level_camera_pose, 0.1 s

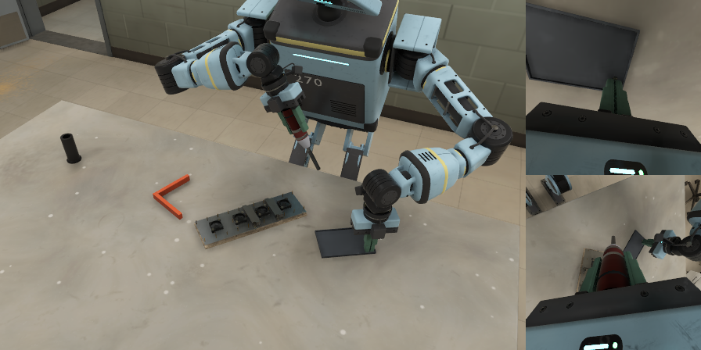R 93 680 1023, 45 87 -21, 71 -49 -51, 36. L 281 906 791, 1 100 0, 100 -1 7, 2. Base. Camera 921, 0 64 77, 100 0 0
R523670506545587479571451449036 L570727448501600500600499507002 B500500500

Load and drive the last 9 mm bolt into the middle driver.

R523670506546586479571450449027 L570727448501600500600499507000
